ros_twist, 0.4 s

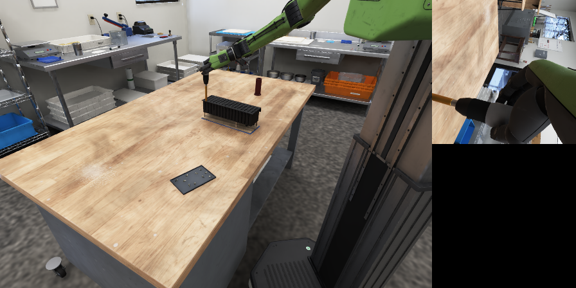R 384 -703 273, 60 -63 -49, 72 69 1, 26, tips 15 23 124, 24 65 126, 7 63 125, -10 43 55. Base. Camera 487 495 606, -11 -84 -54, -99 13 0

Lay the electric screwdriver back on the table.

twist: {linear: {x: 0.000, y: -0.001, z: 0.015}, angular: {x: 0.02, y: 0.00, z: 0.07}}
gripper: {position: 0.011}
thumb: {thumb_x: 0.000, thumb_y: 0.000, thumb_z: 0.000}
index: {index_x: 0.000, index_y: 0.000, index_z: 0.000}
middle: {middle_x: 0.000, middle_y: 0.000, middle_z: 0.000}
ring: {ring_x: 0.000, ring_y: 0.000, ring_z: 0.000}
cmd_vel: {linear: {x: 0.000, y: 0.000}, angular: {z: 0.000}}
